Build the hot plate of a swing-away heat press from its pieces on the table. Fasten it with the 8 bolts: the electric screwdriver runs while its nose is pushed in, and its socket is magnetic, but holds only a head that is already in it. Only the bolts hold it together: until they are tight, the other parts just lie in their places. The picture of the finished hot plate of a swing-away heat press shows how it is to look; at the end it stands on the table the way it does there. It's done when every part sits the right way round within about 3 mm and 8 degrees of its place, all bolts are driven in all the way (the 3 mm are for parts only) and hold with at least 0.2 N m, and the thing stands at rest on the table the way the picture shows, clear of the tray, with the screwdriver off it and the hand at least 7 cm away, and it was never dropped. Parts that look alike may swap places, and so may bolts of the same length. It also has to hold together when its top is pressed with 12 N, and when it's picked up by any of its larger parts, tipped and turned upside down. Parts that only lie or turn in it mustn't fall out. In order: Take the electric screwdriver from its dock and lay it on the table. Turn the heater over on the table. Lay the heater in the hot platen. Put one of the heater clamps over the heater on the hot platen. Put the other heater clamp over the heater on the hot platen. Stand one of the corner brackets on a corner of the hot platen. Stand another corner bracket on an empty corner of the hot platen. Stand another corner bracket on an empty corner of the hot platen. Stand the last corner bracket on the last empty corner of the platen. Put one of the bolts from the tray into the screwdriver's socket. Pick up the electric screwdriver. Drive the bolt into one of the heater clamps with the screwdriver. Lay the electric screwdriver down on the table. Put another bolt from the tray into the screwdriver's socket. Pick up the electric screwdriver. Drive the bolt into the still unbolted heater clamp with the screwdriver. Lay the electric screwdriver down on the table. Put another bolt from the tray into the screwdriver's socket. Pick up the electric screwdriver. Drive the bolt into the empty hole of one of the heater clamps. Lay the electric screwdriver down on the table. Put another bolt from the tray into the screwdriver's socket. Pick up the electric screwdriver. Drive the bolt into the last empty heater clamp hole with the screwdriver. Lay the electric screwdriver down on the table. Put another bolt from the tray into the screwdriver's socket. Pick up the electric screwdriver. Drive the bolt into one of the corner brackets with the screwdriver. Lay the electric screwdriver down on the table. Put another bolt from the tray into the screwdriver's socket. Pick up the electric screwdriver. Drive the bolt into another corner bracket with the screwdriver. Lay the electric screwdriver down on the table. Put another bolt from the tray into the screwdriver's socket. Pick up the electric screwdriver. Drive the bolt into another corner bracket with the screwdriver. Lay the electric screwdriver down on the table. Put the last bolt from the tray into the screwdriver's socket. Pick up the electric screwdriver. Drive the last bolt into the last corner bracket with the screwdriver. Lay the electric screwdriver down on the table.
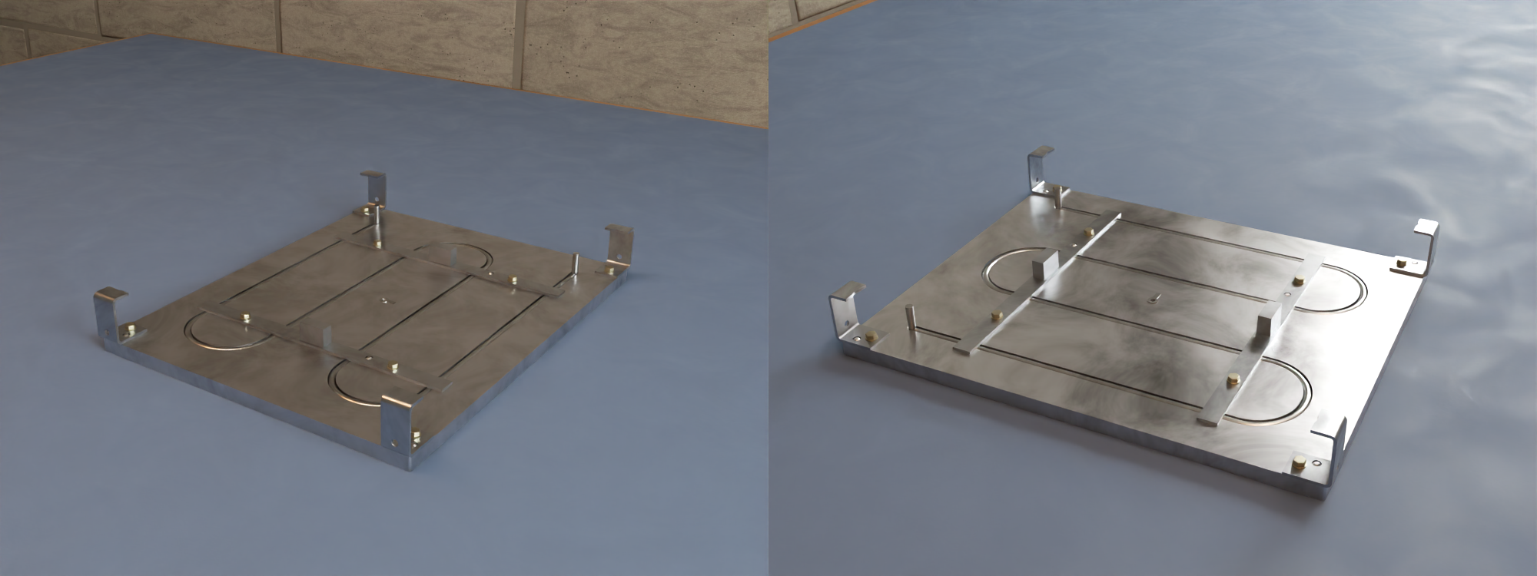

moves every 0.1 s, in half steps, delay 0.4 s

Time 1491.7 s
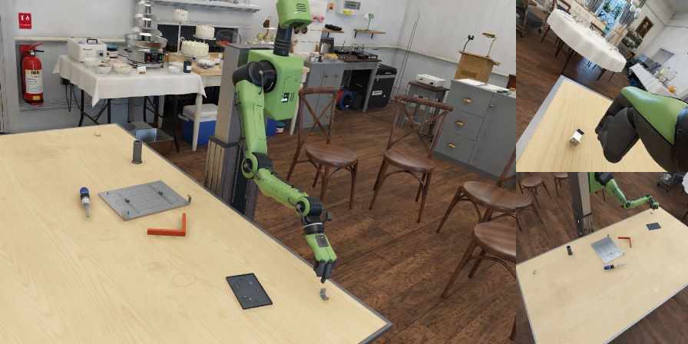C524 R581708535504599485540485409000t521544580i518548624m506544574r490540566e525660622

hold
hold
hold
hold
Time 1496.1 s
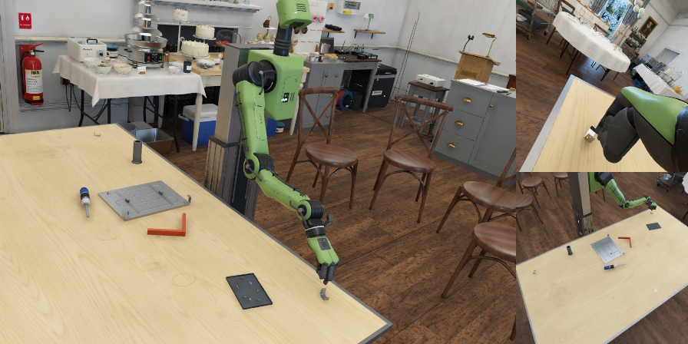C524 R585713540506599487542486410000t521544580i518548624m506544574r490540566e527662625

hold
hold
hold
hold
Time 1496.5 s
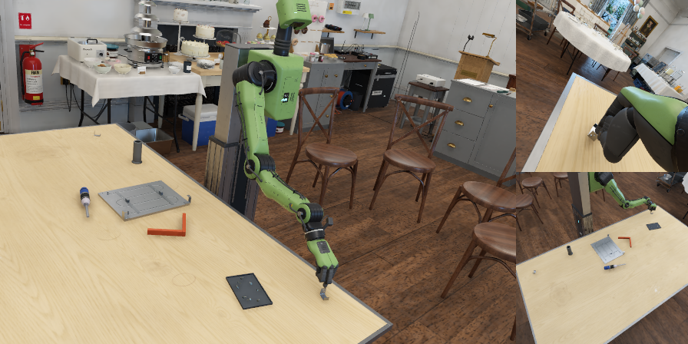C524 R585715540507599487542486410000t521544580i518548624m506544574r490540566e527662625

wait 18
R500502498
R499504496
R499506496
R498506498
R500504502
R499500506
R499500508
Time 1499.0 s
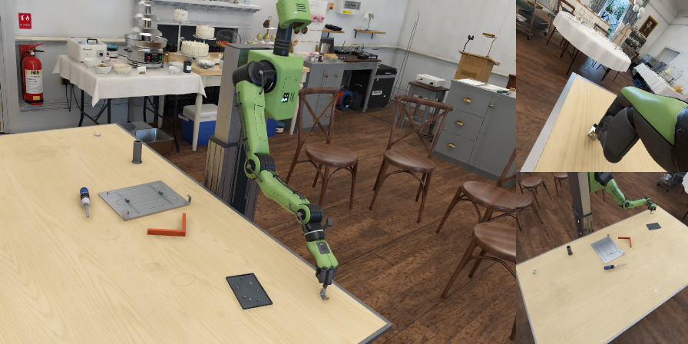C524 R585716539507599487542486410000t521544580i518548624m506544574r490540566e528661625

R499500508
R499502508
R499502508
R499502508
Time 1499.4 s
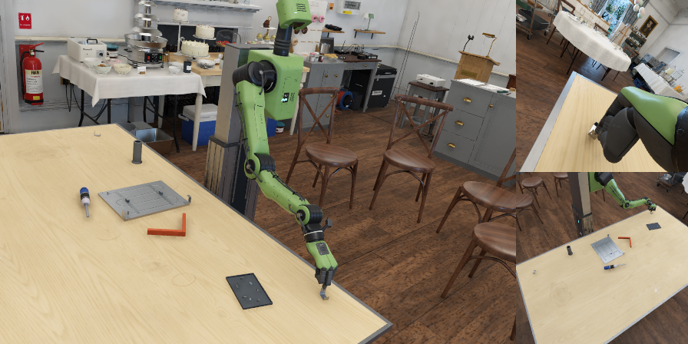C524 R585716540507599487542486410000t521544580i518548624m506544574r490540566e528662625

R499504508
R497506508
R497506508500500500500
R497506508
